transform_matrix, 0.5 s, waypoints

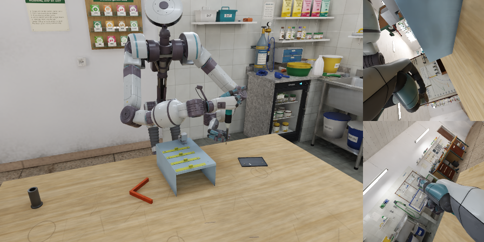R 672 218 393, -54 84 1, 84 54 3, 0, tips 84 118 98, 32 50 84, 7 50 84. L 722 145 178, 90 42 -12, -43 89 -15, 0, tips 26 -49 133, 28 -64 135, 9 -55 81. Base. Camera 1755 -470 752, -88 30 -37, 33 94 -1
right matrix: -0.026 0.843 -0.538 0.672 -0.023 0.537 0.843 0.218 0.999 0.034 0.006 0.393; gripper: 0.000; thumb: 0.084 0.118 0.098; index: 0.032 0.050 0.084; middle: 0.007 0.050 0.084
left matrix: -0.048 -0.431 0.901 0.722 -0.184 0.891 0.416 0.145 -0.982 -0.146 -0.122 0.178; gripper: 0.000; thumb: 0.026 -0.049 0.133; index: 0.028 -0.064 0.135; middle: 0.009 -0.055 0.081
base: 0.000 0.000 0.000

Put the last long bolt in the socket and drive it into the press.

right matrix: -0.021 0.843 -0.538 0.674 -0.030 0.537 0.843 0.215 0.999 0.034 0.014 0.396; thumb: 0.083 0.118 0.098; index: 0.032 0.053 0.077; middle: 0.008 0.052 0.076
left matrix: -0.048 -0.431 0.901 0.722 -0.186 0.890 0.416 0.145 -0.981 -0.147 -0.123 0.181; thumb: 0.024 -0.052 0.131; index: 0.028 -0.063 0.134
